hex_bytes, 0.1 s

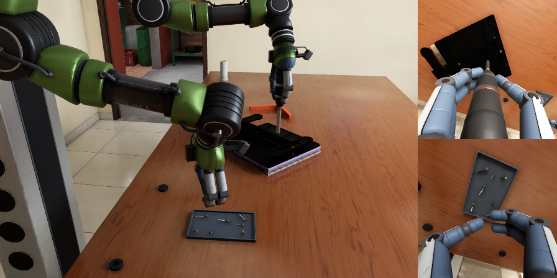R -7 430 616, 0 100 0, 34 0 -94, 10, tips 0 -14 130, 12 13 131, -12 13 131. L 203 317 958, 1 100 2, 17 1 -99, 20, tips 0 20 144, 12 -16 146, -12 -17 146. Base. Camera 511, -1 42 91, 100 2 0

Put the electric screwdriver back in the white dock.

800800800800800800EBF800800800800800800800800800800800800800800800F71800800800800800800800800800800800800
